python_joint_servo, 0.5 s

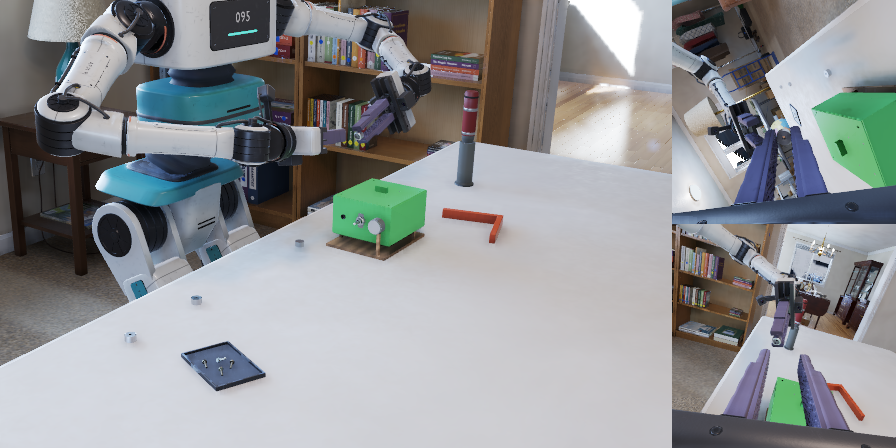R joints 42 61 -59 108 -29 49 -97, 405 -67 222, 0 99 -13, 99 2 12, 34. L joints 64 67 -83 111 -27 45 -17, 393 82 198, -1 -96 -29, 29 28 -92, 17. Torso joints 339. Camera 1226 -1449 615, -47 81 -34, 86 51 3
right.servo_j([0.740, 1.071, -1.021, 1.878, -0.513, 0.852, -1.690])
right.gripper.move(0.034)
left.servo_j([1.113, 1.172, -1.451, 1.932, -0.479, 0.777, -0.302])
left.gripper.move(0.017)
torso.move(0.339)

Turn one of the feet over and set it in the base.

right.servo_j([0.709, 1.012, -1.045, 1.891, -0.387, 0.795, -1.698])
left.servo_j([1.012, 1.044, -1.428, 1.881, -0.115, 0.738, -0.353])
left.gripper.move(0.000)
torso.move(0.333)
